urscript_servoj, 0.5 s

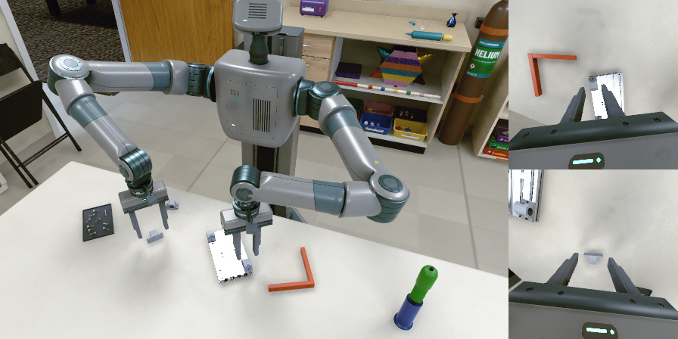R joints 112 32 -126 113 -80 61 25, 551 -173 52, -1 0 -100, 73 -68 0, 72. L joints 83 36 -80 112 -93 98 -67, 556 149 87, 0 0 -100, 61 -79 0, 39. Torso joints 589. Base. Camera 1135 379 889, -73 -27 -63, -35 94 1
servoj([1.9610, 0.5649, -2.2041, 1.9701, -1.4019, 1.0719, 0.4360]) # right
rq_move(111) # right
servoj([1.4463, 0.6229, -1.3934, 1.9485, -1.6296, 1.7045, -1.1692]) # left
rq_move(176) # left
set_torso([0.589])
set_base([0.000, 0.000, 0.0000])

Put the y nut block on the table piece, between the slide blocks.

servoj([1.8744, 0.5700, -2.1875, 1.9533, -1.4816, 1.0658, 0.3941]) # right
servoj([1.4449, 0.6232, -1.3942, 1.9488, -1.6312, 1.7033, -1.1692]) # left
set_torso([0.590])
set_base([0.000, 0.000, -0.0002])
